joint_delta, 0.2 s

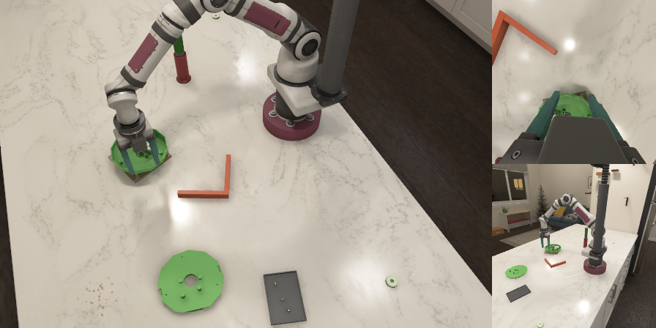R joints -7 43 90 -15 54 -103, 450 52 76, 0 -1 -100, 100 10 0, 56. Camera 464 763 943, -23 -56 -80, -92 39 -1

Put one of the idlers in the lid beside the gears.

R439511484505503497500
